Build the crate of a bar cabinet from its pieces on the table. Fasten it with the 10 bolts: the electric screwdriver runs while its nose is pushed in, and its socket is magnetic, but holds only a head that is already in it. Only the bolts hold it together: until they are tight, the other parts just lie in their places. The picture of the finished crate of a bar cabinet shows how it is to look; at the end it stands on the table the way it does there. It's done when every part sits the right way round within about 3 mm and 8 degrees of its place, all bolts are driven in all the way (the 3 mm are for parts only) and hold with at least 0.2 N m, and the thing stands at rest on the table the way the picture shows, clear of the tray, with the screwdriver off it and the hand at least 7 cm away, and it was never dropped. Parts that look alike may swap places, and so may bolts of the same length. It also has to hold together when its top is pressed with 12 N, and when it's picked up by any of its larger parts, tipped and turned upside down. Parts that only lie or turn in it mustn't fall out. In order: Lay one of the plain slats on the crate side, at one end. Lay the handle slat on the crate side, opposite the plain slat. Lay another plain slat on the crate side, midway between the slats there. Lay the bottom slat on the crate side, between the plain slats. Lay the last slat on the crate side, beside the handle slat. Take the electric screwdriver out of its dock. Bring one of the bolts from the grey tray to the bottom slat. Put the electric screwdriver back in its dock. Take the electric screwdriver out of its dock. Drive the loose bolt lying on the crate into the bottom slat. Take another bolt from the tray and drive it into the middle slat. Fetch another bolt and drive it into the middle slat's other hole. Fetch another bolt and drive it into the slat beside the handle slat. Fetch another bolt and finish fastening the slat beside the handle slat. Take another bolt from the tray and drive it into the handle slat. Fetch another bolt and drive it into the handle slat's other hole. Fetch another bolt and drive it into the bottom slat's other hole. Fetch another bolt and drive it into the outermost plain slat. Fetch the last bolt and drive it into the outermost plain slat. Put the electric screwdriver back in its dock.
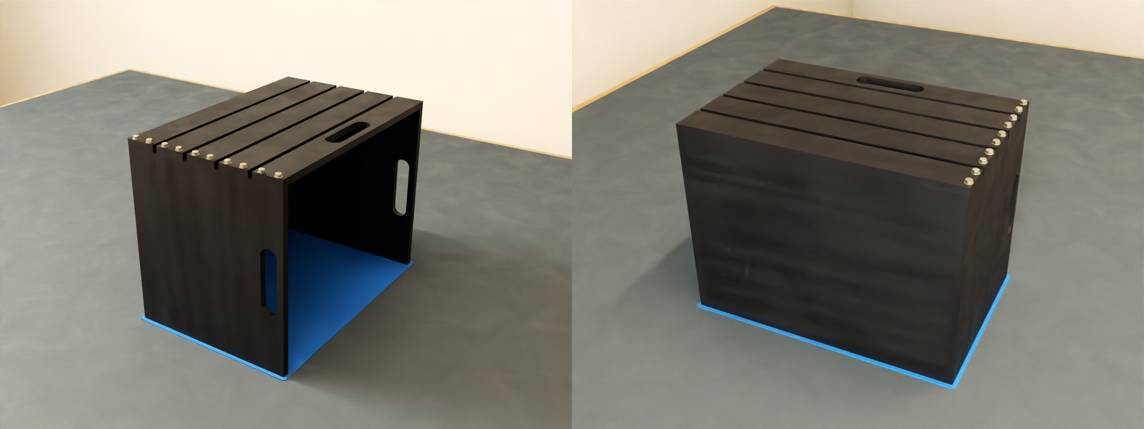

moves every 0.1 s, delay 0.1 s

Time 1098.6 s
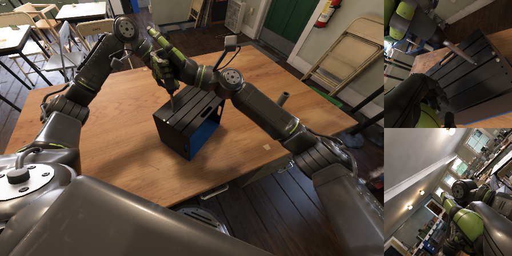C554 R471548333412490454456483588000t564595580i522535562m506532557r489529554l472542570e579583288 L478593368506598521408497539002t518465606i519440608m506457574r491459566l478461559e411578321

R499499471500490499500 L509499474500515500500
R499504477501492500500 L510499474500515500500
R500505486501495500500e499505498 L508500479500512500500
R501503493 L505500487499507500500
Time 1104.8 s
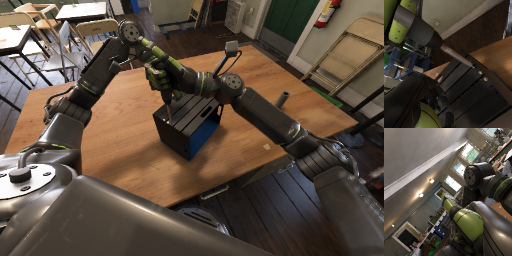C554 R471549322418491443445483582000t564595580i522535562m506532557r489529554l472542570e580584286 L482593356511598519420498560002t518465606i519440608m506457574r491459566l478461559e412579321

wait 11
R500499498
R499500498
hold
R500500498
R500501497
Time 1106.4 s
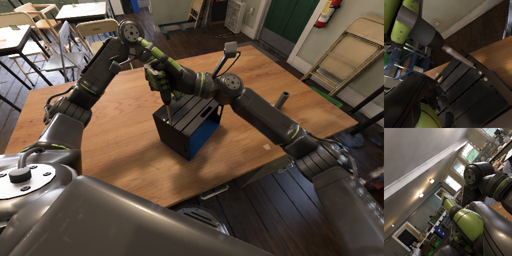C554 R470549322418491443445483582000t564595580i522535562m506532557r489529554l472542570e580585286 L482593356511598519420498560002t518465606i519440608m506457574r491459566l478461559e412579321

R500501497
R501501498
hold
hold
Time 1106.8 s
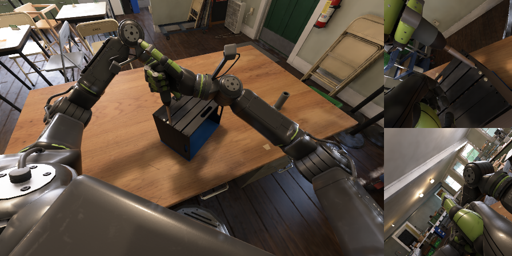C554 R470550321418491443445483582000t564595580i522535562m506532557r489529554l472542570e580585286 L482593356511598519420498560002t518465606i519440608m506457574r491459566l478461559e412579321

hold
R500500499
hold
hold
hold
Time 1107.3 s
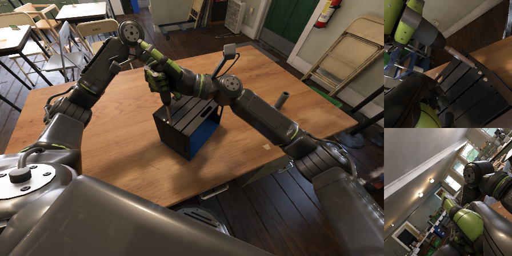C553 R470550321418491443445483582000t564595580i522535562m506532557r489529554l472542570e580585286 L482593356511598519420498560002t518465606i519440608m506457574r491459566l478461559e412579321

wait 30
R501499499
hold
hold
R502498498
hold
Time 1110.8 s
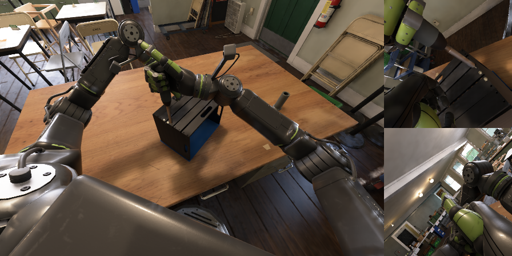C554 R470551322418491443445484582000t564595580i522535562m506532557r489529554l472542570e580585286 L482593356511598519420498560002t518465606i519440608m506457574r491459566l478461559e412579321

hold
R501498498
R501498498
hold
R502498498
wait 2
R500499499
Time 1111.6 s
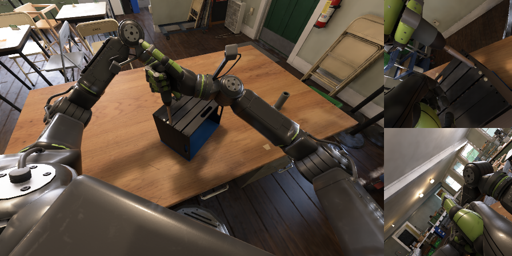C554 R471550321419491443445483582000t564595580i522535562m506532557r489529554l472542570e580585286 L482593356511598519420498560002t518465606i519440608m506457574r491459566l478461559e412579321

R499500499
hold
hold
R501499498
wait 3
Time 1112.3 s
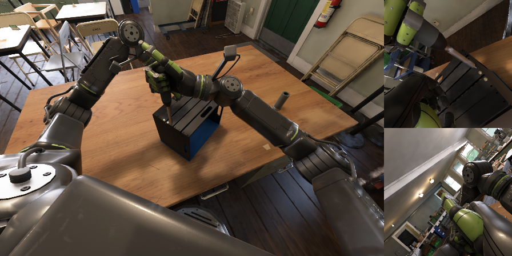C554 R470551321418491443445483582000t564595580i522535562m506532557r489529554l472542570e580586286 L482593356511598519420498560002t518465606i519440608m506457574r491459566l478461559e412579321

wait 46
L500499499
R501500498 L497499502499497497500
R501502498 L492498506498493494500t499501500
R500503499 L484499513496487490500
R500504499500500500500 L475500519493482485500t500501500i500499500e475502480
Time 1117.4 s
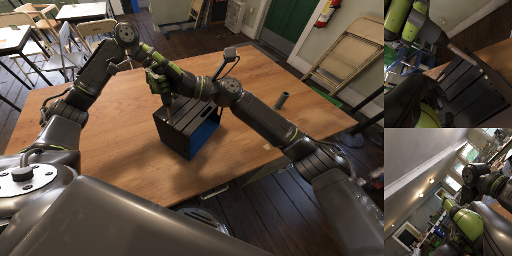C554 R470552321418491443445483582000t564595580i522535562m506532557r489529554l472542570e580586286 L480593358516597518416504554002t518466606i519440608m506457574r491459566l478461559e410580319

R501504498 L465506520492478484500i499499500
R502506498500500500500 L458512517492476485500
L454518513492477487500
R501504499499500501500 L454520508493478490500
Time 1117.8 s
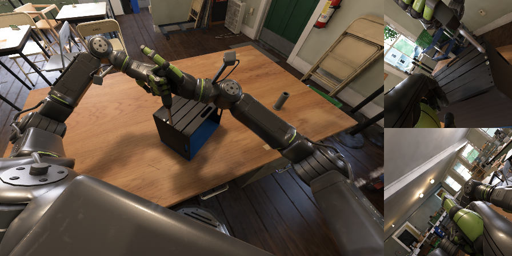C553 R471553321418490443445483582000t564595580i522535562m506532558r489529554l472542570e580588285 L465597367532594514407529522004t518466606i518439608m506457574r491459566l478461559e398581308

L455522503494480493500
L455524499494482495500
L455525496494483495500
R501504499 L454525494494483496500
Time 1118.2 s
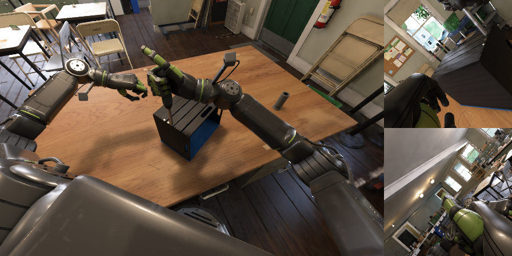C553 R471553322418490443445483582000t564595580i522535562m506532558r489529554l472542570e580588285 L448606369538591515408539495004t518466606i518439608m506457574r491459566l478461559e386580293

L454525491495483498500
L455524486495484499500
L456522482495485499500
L457521481495485499500
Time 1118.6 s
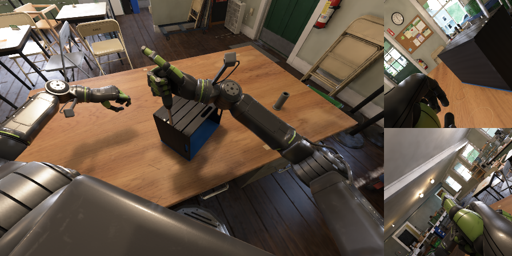C553 R471554322419491443445483582000t564595580i522535562m506532558r489529554l472542570e580588285 L425617365538591518416542467004t518466606i518439608m506457574r491459566l478461559e381582279

R501504500 L457521480495486500500
L456521479495486500500e499506471
L457519477495486500500
L457518476495486501500
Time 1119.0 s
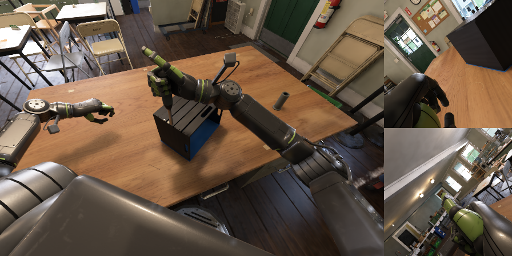C553 R471554322419490443445483582000t564595580i522535562m506532558r489529554l472542570e580589285 L409625358536591520424541449004t518466606i518439608m506457574r491459566l478461559e381587265

L458517474495487502500
L460516472496488502500
L460515470496488502500e502500474
R501504500 L459514469496487502500
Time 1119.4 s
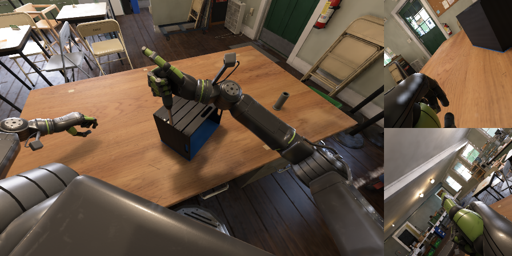C553 R471554322419491443445483581000t564595580i522535562m506532558r489529554l472542570e580589285 L388634346530593521437536431004t518466606i518439608m506457574r491459566l478461559e382589253

L460512468496487502500
R502504500 L462511467496488503500
R502504500 L463509466497488503500
L464506465497488504500e507503479
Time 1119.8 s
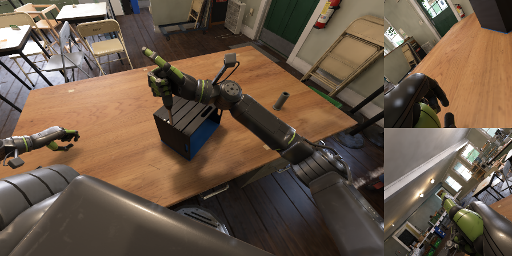C553 R471554322419491443445483581000t564595580i522535562m506532558r489529554l472542570e580589285 L370639332522595521450530418004t518466606i518439608m506457574r491459566l478461559e383589243

L465504463497488504500
L466502462497489504500e510506482
L466502461497489504500
L466502461497488504500e510507488
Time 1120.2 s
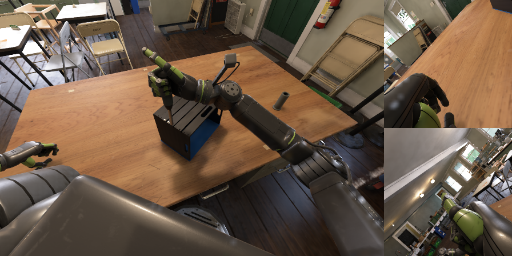C553 R471554322419491443445482581000t564595580i522535562m506532558r489529554l472542570e580589285 L354641316514597520464524410004t518466606i518439608m506457574r491459566l478461559e387590234

L468501463497489504500
L470500466497490504500
L476500472497492504500e503503496
L483500480498494503500
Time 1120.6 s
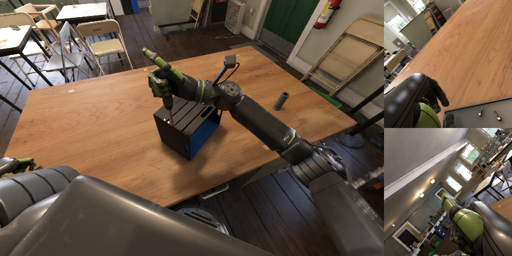C553 R471555322419491443445482581000t564595580i522535562m506532558r489529554l472542570e580589285 L340642300505598518478519404004t518466606i518439608m506457574r491459566l478461559e390591228

R501504501 L492500489
L497499496499499501500
hold
hold
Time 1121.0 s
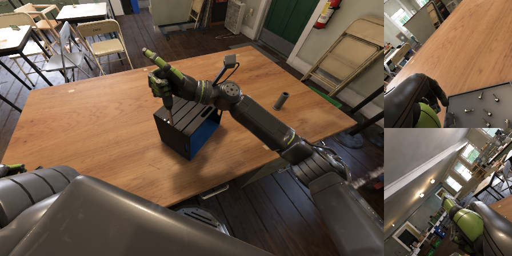C553 R471555322419491443445482581000t564595580i522535562m506532558r489529554l472542570e580589285 L336643296503599517482517403004t518466606i518439608m506457574r491459566l478461559e391592228

L502499501500500500500
hold
hold
hold
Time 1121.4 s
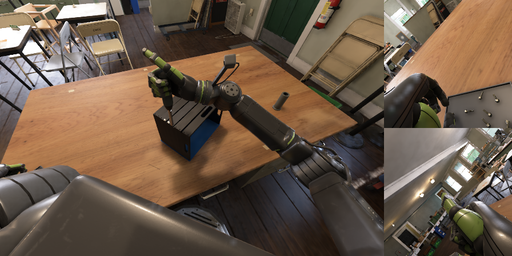C553 R471555322419491443445482581000t564595580i522535562m506532558r489529554l472542570e580589285 L336643296503599517482517403004t518466606i518439608m506457574r491459566l478461559e391592227

hold
hold
hold
R501502500
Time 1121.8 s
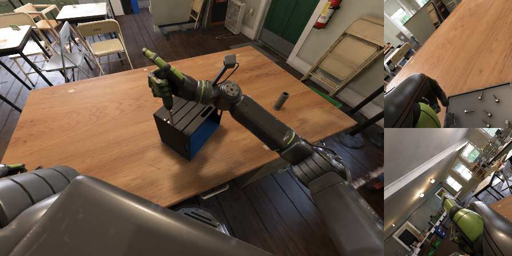C553 R471555322419491443445482581000t564595580i522534562m506532558r489529554l472542570e580589285 L336643296503599517482517403004t518466606i518439608m506457574r491459566l478461559e391592227

R501500500499500500500
R500498501
R501499501499500500500
hold
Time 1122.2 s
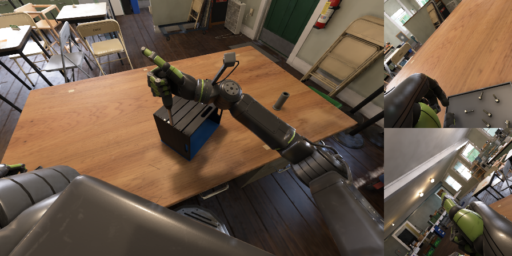C553 R471554322419491442444483581000t564595580i522534562m506532558r489529554l472542570e580589286 L336643296503599517482517403004t518466606i518439608m506457574r491459566l478461559e391592227

hold
hold
R501500500
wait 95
L501499500i500501500
R501498500 L504503500500505500500t500497499i501503499m500500498r500500499l501499499
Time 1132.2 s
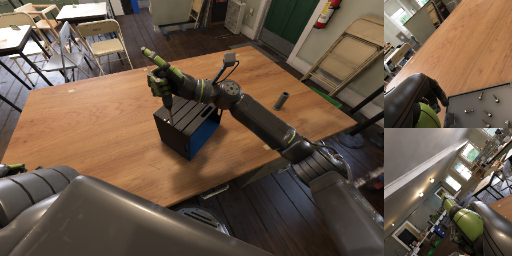C553 R471554322419491442444483581000t564595580i522534562m506532558r489529554l472542570e580588286 L336643296503599517482517403004t518466606i518439608m506457574r491459566l478461559e391592227

R501496500 L508507500500511500500m500500497r500500497l501499498
R501492500 L512513500500517500500m500500497l501500497
R501488499 L514516499500519500500t500501501i500500501m500500502r500500502l500500502
R501484499 L511516499500514500500m500500502r499500502l500500502
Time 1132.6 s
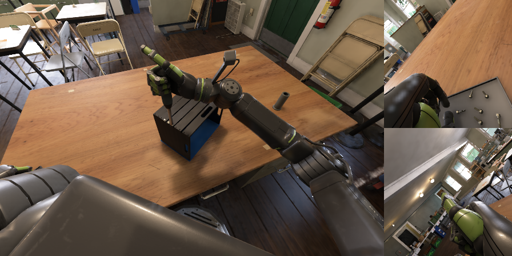C553 R471552322419490443444483581000t564595580i522534562m505532558r489529554l472542570e580588286 L340647295506599516464517408000t518464605i519442607m506457571r491459563l479461557e389593230

R501483499e503484507 L505513499499506500500m500500502l500500502
R501485499 L502509499r500500501l500500501
R502489499 L501505499500500500500i500500499
R503493495 L501502500
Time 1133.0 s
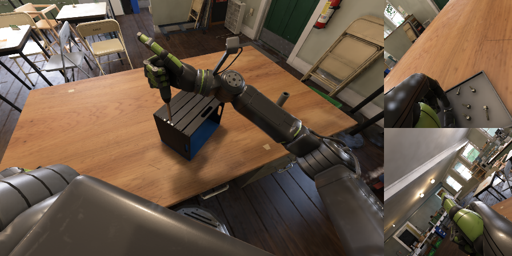C553 R471546321419490443444483581000t564595580i522534562m505532558r489529554l472542570e581583288 L341653295508599515456516412001t518465607i519441609m506457574r490460566l479461559e388594235

R503497489 Lm500499501
R504499481
R505499475 Lt500496500i500504500
R505499476
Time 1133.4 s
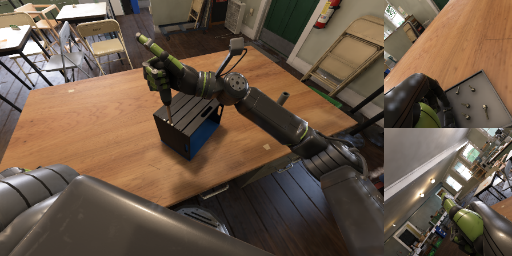C553 R472545316419490443445483582000t564595580i522534562m505532558r489529554l472542570e584582287 L341653295507599515456517412001t518465606i519441608m506456574r490460566l479461560e388594235

R503499482501500499500 Li500505500
R502499490 L500500500i500505500
Lt500499501
Lt500498501
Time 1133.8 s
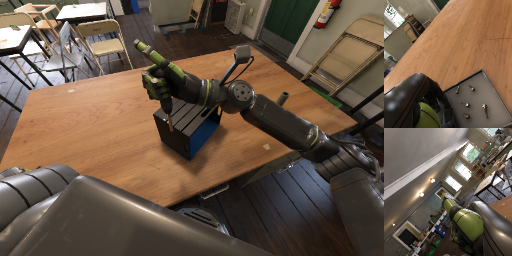C553 R472545309418491443445483582000t564595580i522534562m505532558r489529554l472542570e589581285 L341653295507599515456517412000t518461605i519447608m506456574r490460566l479461560e388594236

Lt500501500i500501499
Lt500500499i501503498m500500497r500500497l500500498
hold
R501499500 Lt500499500m500500497r500500497l500500497
Lm500500497r500500497
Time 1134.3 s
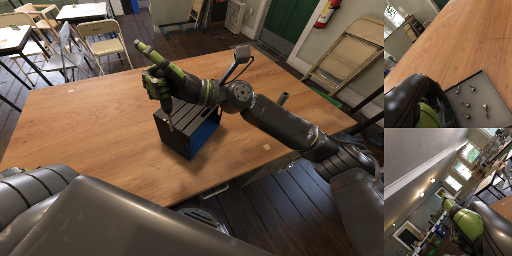C553 R472545309419491443445483582000t564595580i522534562m505532558r489529554l472542570e589581285 L341653295508599515456517412000t518461605i520448607m506456572r490460564l479461558e388594236

Lm500500497l501500498
Lm500500497r500499498l500499498
Lr499499498
Li500502499
Ll500500499
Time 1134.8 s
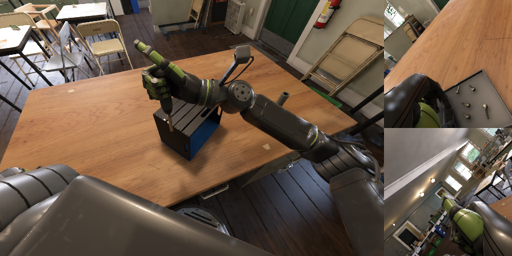C553 R472545309419491443445483582000t564595580i522534562m505532558r489529554l472542570e589581285 L341653295507599515456517412000t518461605i520448608m506456568r490459561l479460555e388594236

hold
L501498499t500498499
L501495499
L501490500
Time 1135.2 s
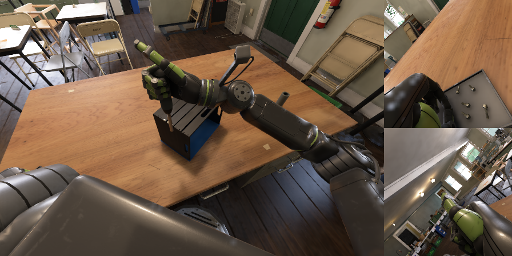C553 R472545309419491443445483582000t564595580i522534562m505532558r489529554l472542570e589581285 L341653295507599515456517412000t518461606i519448608m506456568r490459560l478460554e388594236

L501486500
L501485500
L501488500
L501493500
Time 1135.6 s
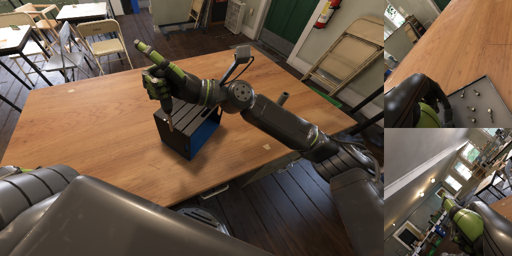C553 R473545309419491443445483581000t564595580i522534562m505532558r489529554l472542570e589581285 L341648295507599515456517412000t518461606i519448608m506456568r490459560l478460554e388593234

hold
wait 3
L501498500
Li500502500
hold
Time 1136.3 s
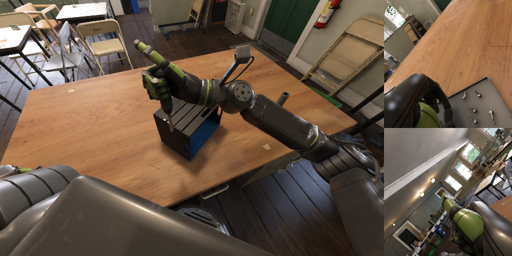C553 R472545309419491443445483582000t564595580i522534562m505532558r489529554l472542570e589581285 L341647295508599515456517412000t518461606i519448608m506456568r490459560l478460554e388592233

L501497500
L501492499t501497499
L504485500500501500500
L511478503500504501500
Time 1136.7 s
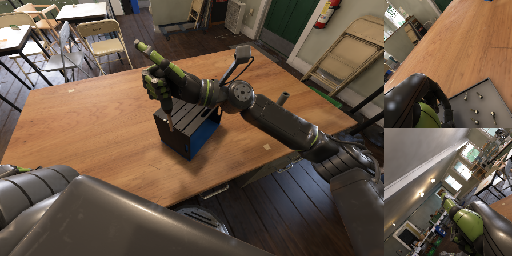C553 R472545309419491443445483582000t564595580i522534562m505532558r489529554l472542570e589581285 L341645295508599515456517412000t518461606i519448609m506456568r490459560l478460554e388592233

L521473507500507501500e504501494
L532471510500511501500
L540472513499513501500
L546473515499515501500e504506497
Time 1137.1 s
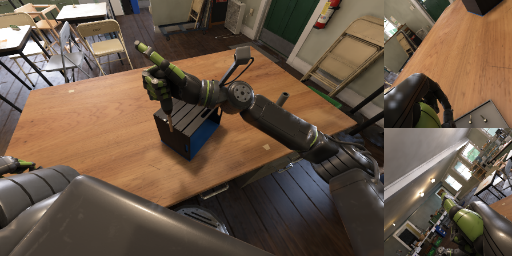C553 R473546309419491443444483581000t564595580i522534562m505532558r489529554l472542570e589582285 L351635299507599514445516418000t518460606i519448609m506456568r490459560l478460554e389592229

L548473516500517501500e505512504
L547474516500517501500
L547475516499517501500
L549476516499517501500i500503498
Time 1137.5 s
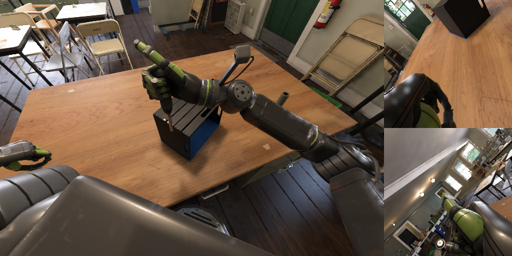C553 R472545309419491443444483581000t564595580i522534562m505532558r489529554l472542570e589581285 L371623305508599511427513433000t518460606i519448609m506456568r490459560l478460554e391594229

L549477516500517501500
L549478516500517501500
L549479517500518501500
L549481517500518501500i501503498
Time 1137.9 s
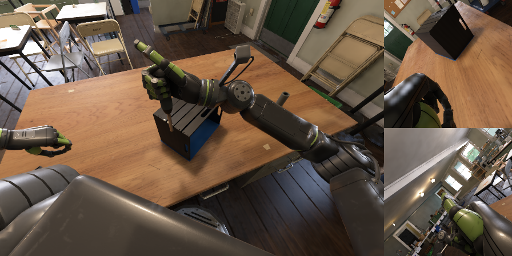C553 R472545309419491443444483581000t564595580i522534562m505532558r489529554l472542570e589581285 L392614312507599508412510454000t518461606i519448609m506456568r490459560l478460554e388593233

L549482517500518501500
L551483517500518501500
L552483518500517502500e485484537
L552483517500517502500
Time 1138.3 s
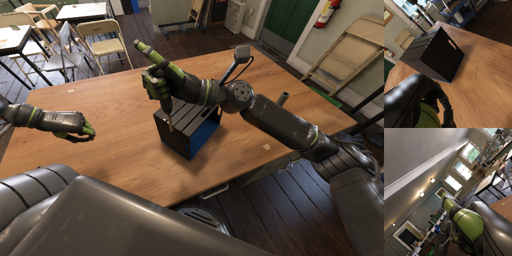C553 R472545309419491443445483582000t564595580i522534562m505532558r489529554l472542570e589581285 L410608318507600506403508476000t518461606i519448609m506456568r490459560l478460554e383590245

L552483517500518501500
L552484518500518501500
L552486518500518501500
L552487517500518501500e496447556
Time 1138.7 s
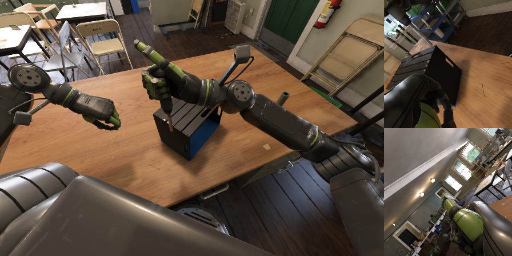C553 R472545309419491443445483582000t564595580i522534562m505532558r489529554l472542570e589581285 L435601327504600503400504505000t518461606i519448609m506456568r490459560l478460554e377579265

L551489517500517501500
L551491517500517501500
L550492517500517501500
L550493517500517501500e540435555
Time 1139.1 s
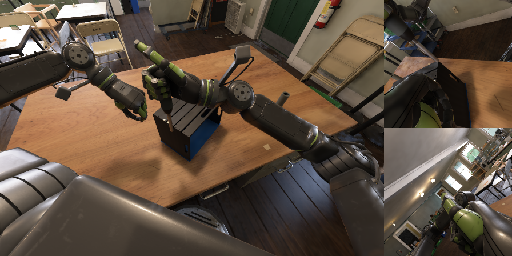C553 R472546309419491443445483582000t564595580i522534562m505532558r489529554l472542570e589581285 L454597333502600501404502528000t518461606i519448608m506456568r490459560l478460554e379551290

L551494517501518500500
L550497516501517500500
L543501514501514500500
L531508510500510500500
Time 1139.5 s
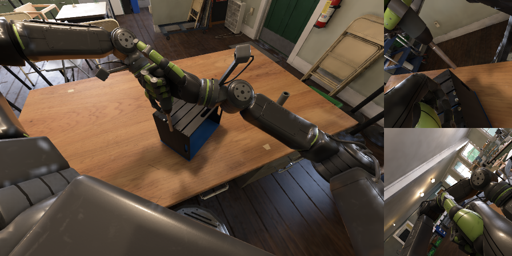C554 R472545309419491443444483581000t564595580i522534562m505532558r489529554l472542570e588581285 L477595340499600500416499554000t518460606i519448608m506456568r490459560l478460554e398528312

L518511506500506499500
L507510502
L502507500
L500503499501500500500
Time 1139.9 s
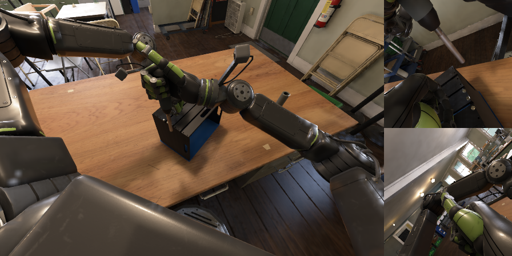C554 R472545309419491443445483582000t564595580i522534562m505532558r489529554l472542570e588581285 L483600343500600500420500560000t518461606i519448608m506456568r490459560l478460554e408527320

hold
hold
hold
hold
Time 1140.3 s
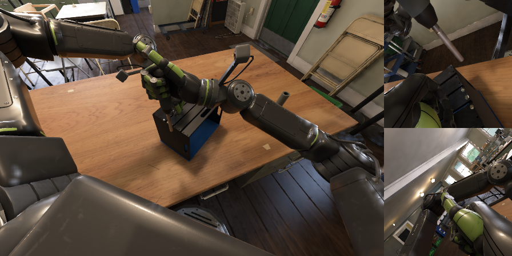C554 R472545309419491443445483582000t564595580i522534562m505532558r489529554l472542570e588581285 L483601343499600500420499560000t518460606i519448608m506456568r490459560l478460554e409528320

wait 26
L501500499
L501502499
L501504499
L500505498
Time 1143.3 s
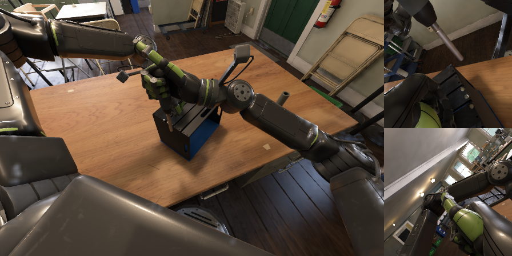C554 R472545309419491443445483582000t564595580i522534562m505532558r489529554l472542570e588581285 L483602343499600500420499560000t518461606i519448608m506456568r490459560l478460554e409528320

L500505498501500500500
L501504498
L501502498
hold
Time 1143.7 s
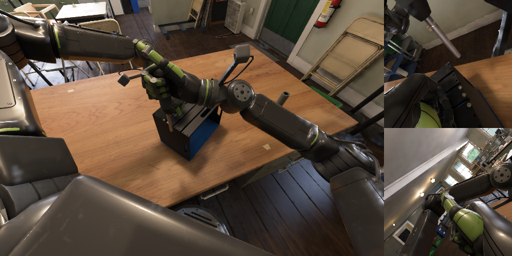C554 R472545309419491443445483582000t564595580i522534562m505532558r489529554l472542570e588581285 L483604343500600501420499560000t518461606i520448608m506456568r490459560l478460554e409529321

hold
Li500502499
hold
hold
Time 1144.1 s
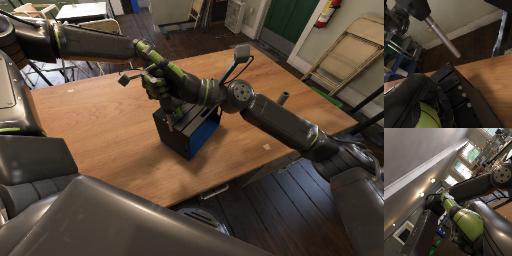C554 R472545309419491443445483582000t564595580i522534562m505532558r489529554l472542570e588581285 L483604343500600501420499560000t518461606i519448608m506456568r490459560l478460554e409529321

hold
L501500499
hold
hold
